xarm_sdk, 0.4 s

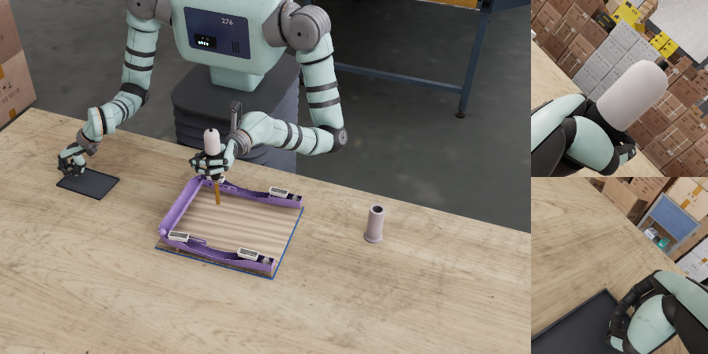R 446 -303 17, 17 4 -98, 21 -98 0, 0, tips 15 33 90, 16 44 92, 6 37 53. L 531 140 261, 65 -76 -1, -76 -65 6, 0, tips 13 -31 102, 17 -37 103, 4 -35 101. Base. Camera 1477 688 1132, -71 -28 -64, -37 93 1
right.set_servo_cartesian([446.3, -302.5, 17.1, 179.9, -10.1, 12.4])
right.set_gripper_position(0)
right.move_thumb(14.9, 33.4, 90.1)
right.move_index(16.1, 43.6, 91.6)
right.move_middle(5.7, 37.5, 53.2)
left.set_servo_cartesian([531.3, 140.4, 261.4, 103.0, -86.7, 27.4])
left.set_gripper_position(0)
left.move_thumb(13.2, -30.6, 102.0)
left.move_index(17.3, -36.9, 103.2)
left.move_middle(3.6, -35.2, 100.7)
base.move(0.0, 0.0, 0.0)

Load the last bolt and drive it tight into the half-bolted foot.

right.set_servo_cartesian([446.0, -302.2, 17.9, 179.9, -10.1, 12.6])
right.move_thumb(17.0, 45.3, 83.0)
right.move_index(18.5, 32.7, 84.4)
right.move_middle(5.6, 37.5, 53.1)
left.set_servo_cartesian([531.9, 138.8, 261.7, 105.8, -86.1, 24.4])
left.move_thumb(17.2, -48.6, 95.0)
left.move_index(14.6, -15.4, 89.0)
left.move_middle(3.7, -35.2, 100.9)
